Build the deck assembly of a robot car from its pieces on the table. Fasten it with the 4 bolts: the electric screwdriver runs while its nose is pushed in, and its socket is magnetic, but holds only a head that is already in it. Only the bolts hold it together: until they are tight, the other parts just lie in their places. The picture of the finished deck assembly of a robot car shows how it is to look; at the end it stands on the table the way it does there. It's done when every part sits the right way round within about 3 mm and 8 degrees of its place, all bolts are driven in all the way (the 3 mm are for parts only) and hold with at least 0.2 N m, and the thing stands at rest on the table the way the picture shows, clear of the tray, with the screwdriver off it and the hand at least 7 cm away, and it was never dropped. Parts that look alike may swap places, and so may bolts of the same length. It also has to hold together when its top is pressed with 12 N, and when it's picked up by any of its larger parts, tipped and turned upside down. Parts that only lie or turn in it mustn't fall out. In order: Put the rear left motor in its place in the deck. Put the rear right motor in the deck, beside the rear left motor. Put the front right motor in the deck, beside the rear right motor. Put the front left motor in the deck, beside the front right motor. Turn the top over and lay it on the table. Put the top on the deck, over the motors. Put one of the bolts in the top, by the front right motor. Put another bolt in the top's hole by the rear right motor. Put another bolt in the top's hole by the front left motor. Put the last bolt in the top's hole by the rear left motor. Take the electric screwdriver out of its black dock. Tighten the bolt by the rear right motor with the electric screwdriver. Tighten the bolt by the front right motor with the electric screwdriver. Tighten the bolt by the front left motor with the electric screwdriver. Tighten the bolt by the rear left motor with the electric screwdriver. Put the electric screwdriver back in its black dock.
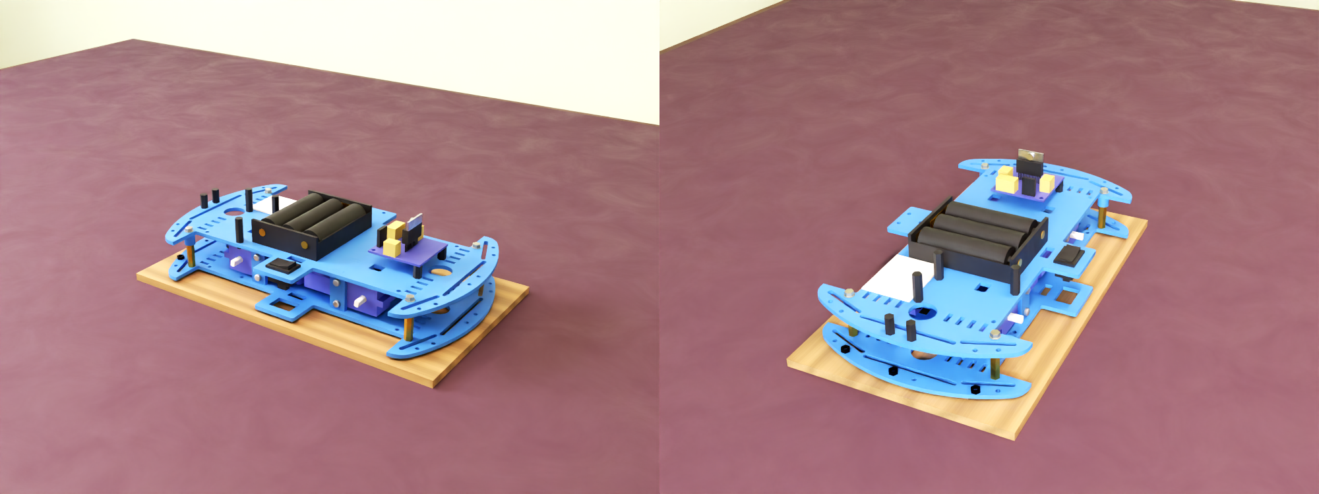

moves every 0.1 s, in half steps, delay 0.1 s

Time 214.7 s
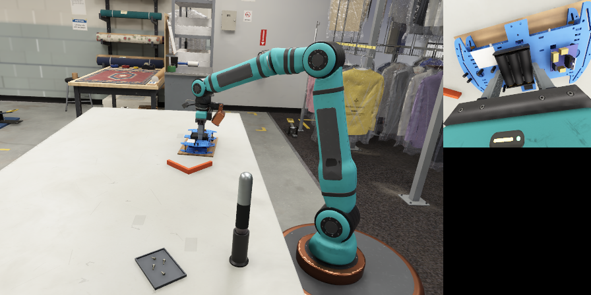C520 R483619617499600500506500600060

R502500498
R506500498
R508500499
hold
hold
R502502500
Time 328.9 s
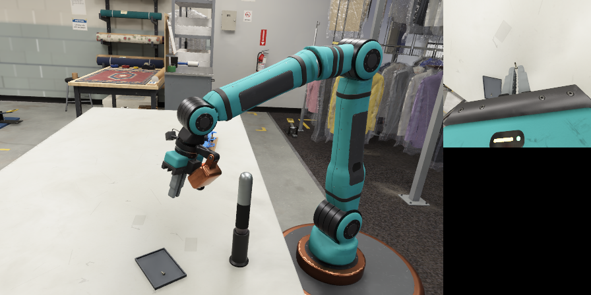C520 R475607454474597497558518579006

R515480631485544513500
R517482632484544512500
R516484633483544512500
R514486634483544512500
R513490635482544512500
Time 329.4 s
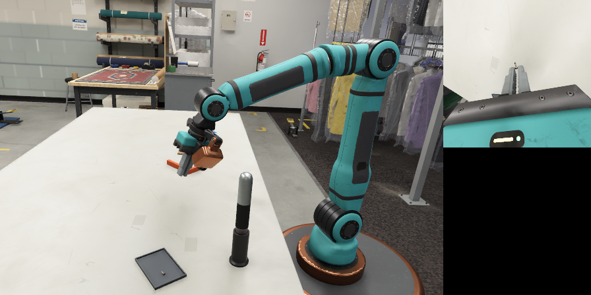C520 R477604480465594495577532556006

R513490638481542512500
R514492639480542512500
R515492641480542511500
R515494642479542511500
R516494642478542510500
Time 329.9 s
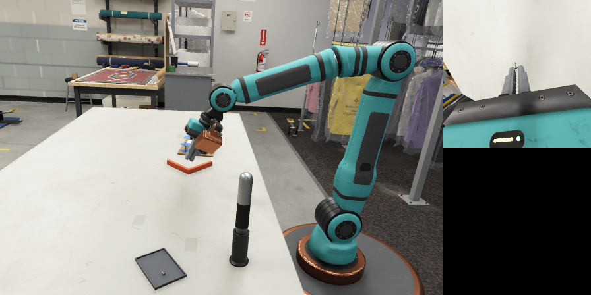C520 R480602507456590493586544526006

R517496643477542511500
R516496642478542511500
R516498641477540510500
R515498642476540510500
R516500641475540510500
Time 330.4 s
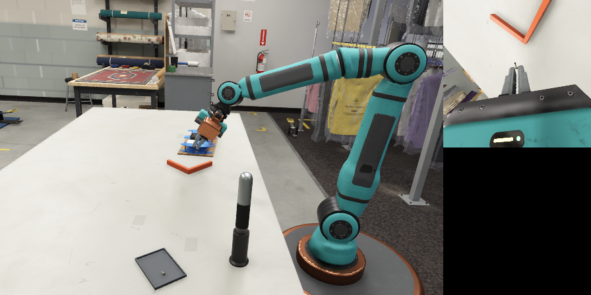C520 R483602536448585492585552493006

R515500641473540510500
R514500641474538511500
R513500641472538509500
R515500639472536510500
R515502638471536508500
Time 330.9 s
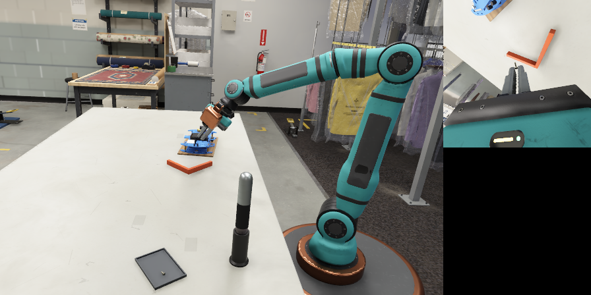C520 R486602564440580491576552461006

R514502637470536509500
R515502637470536510500
R517504635468536509500
R517506632467534510500
R516508629467534510500
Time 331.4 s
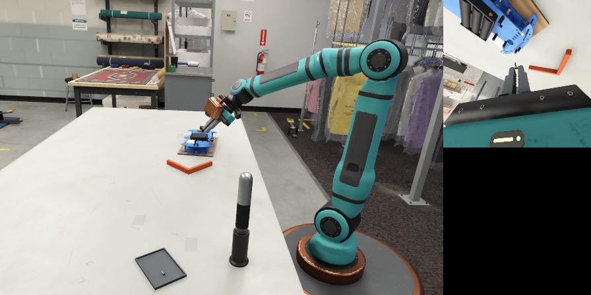C520 R489603592433574490559545433006

R515508628467534510500
R514508625466532508500
R511510623465532507500
R511510618464530508500
R512514615465530509500
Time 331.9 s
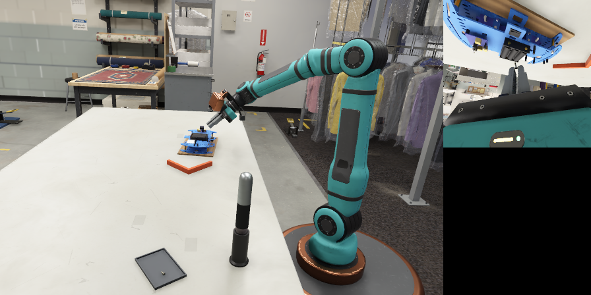C520 R491605617427567489539529413006

R513516608464530510500
R511520599463528509500
R511524586467526507500
R508530568476518507500
R506530548485512503500
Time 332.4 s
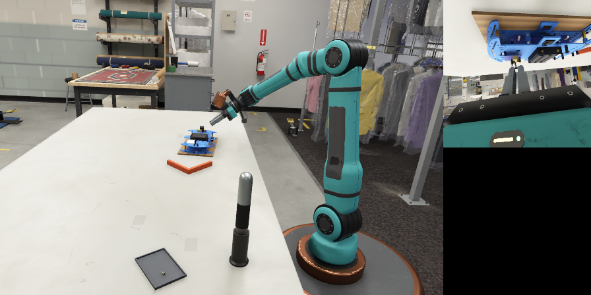C520 R493609639421560488520506402006

R503526527
R502520512
R504514503
R504510501
hold
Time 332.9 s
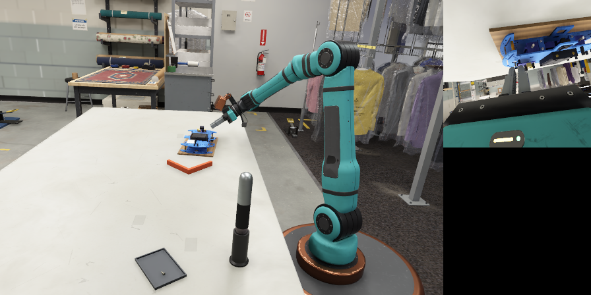C520 R494614645419558488515500401006

hold
hold
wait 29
R500498498500500502500
R501502496499500504500
R503504494499500508500
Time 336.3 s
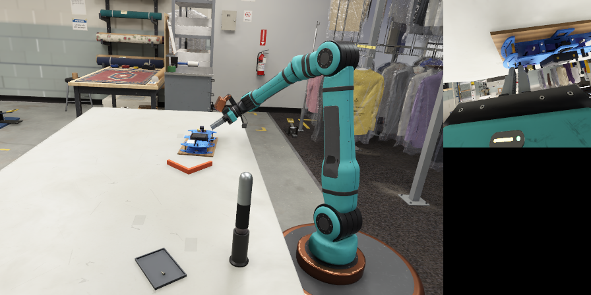C520 R494615645419558488515500401006

R503506494
R503506496
hold
R500504498
hold
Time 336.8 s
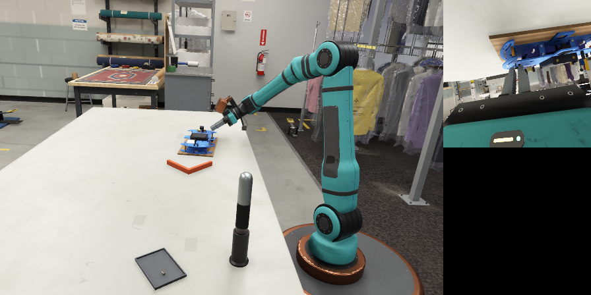C520 R494617645418555488515500401006

R502500500
hold
R500500502
hold
hold
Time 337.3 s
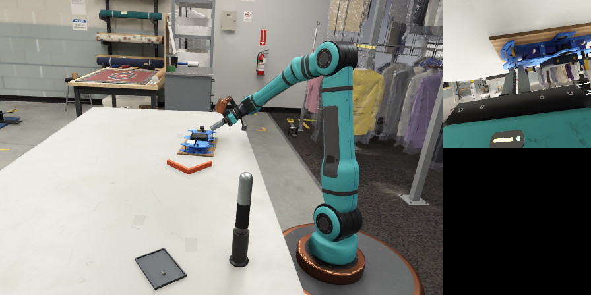C520 R494617645417555488515500401006

R500498498
R501496496
hold
hold
R501498496499500506500
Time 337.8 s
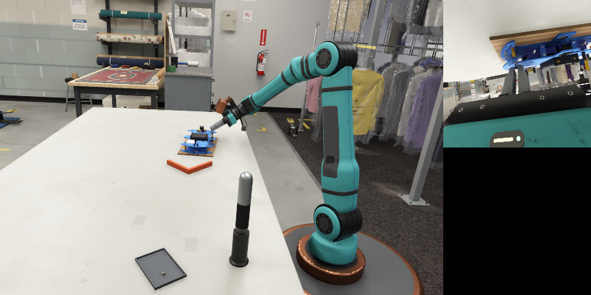C520 R493618645418555488515500401006

R502498498498500514500
R504498499497500520500
R504498501497500522500
hold
hold
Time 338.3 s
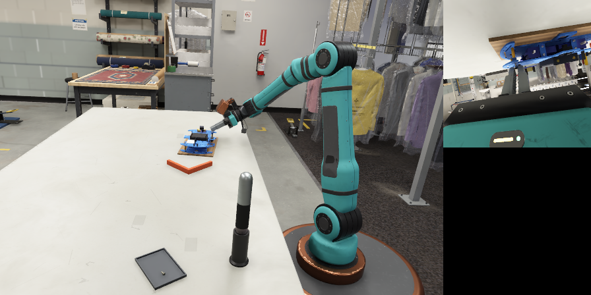C520 R494618645413548487515500401006

hold
R502498498
hold
hold
hold
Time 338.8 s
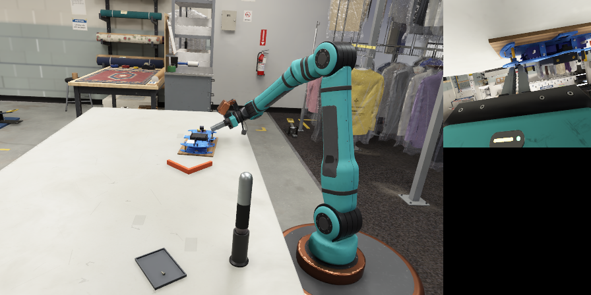C520 R494618645412545487515500401006

hold
hold
hold
hold
hold
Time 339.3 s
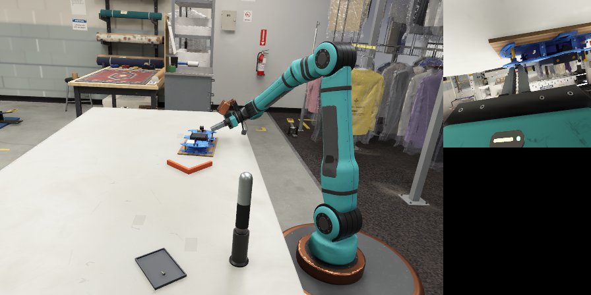C520 R494618645412545487515500401006

R502496498499500504500
R504498499499500510500
R504500499498500512500
hold
R502500498
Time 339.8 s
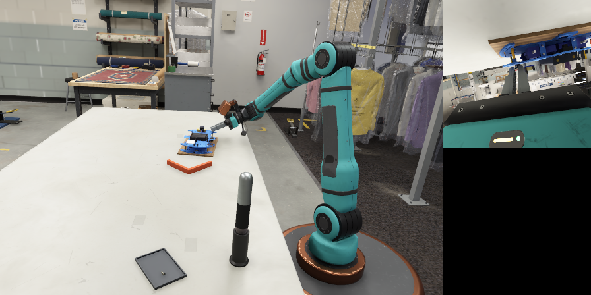C520 R494618645410542487515500401006

hold
R502498498500500500514
R502498498500500500507
hold
hold
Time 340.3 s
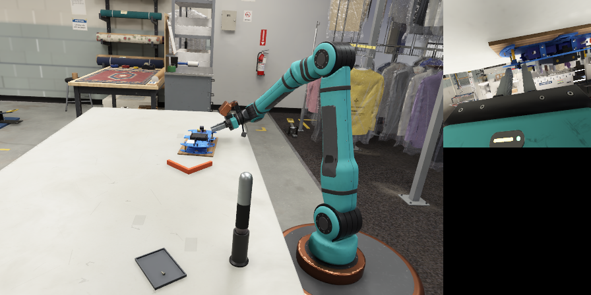C520 R494618645409540487515500401017

hold
hold
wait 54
R500492498
R500482498
R499468490504500501500
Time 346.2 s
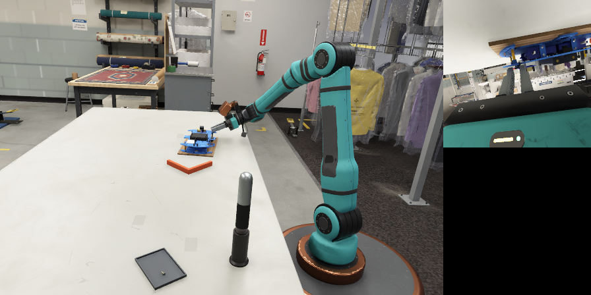C520 R494618645409540487515500401013

R500458470512496498500
R498452445521492493500
R497454415530488488500
R495462394535484486500
R495472375537482485500
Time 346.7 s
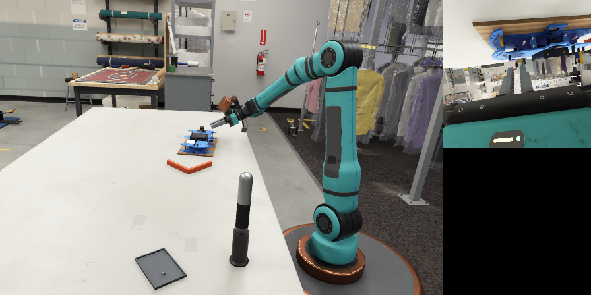C520 R494611638411544487518508402013

R493478368536482483500
R494484363535482484500
R493484361533482484505
R496488360532480485500
R494488360531480485500
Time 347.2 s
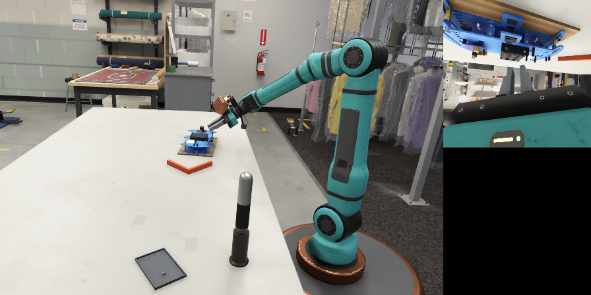C520 R492607612418557490532530410018

R495490360529480486500
R495492360528480486500
R493494361527478486500
R494494362526478487500
R494496360525478485500
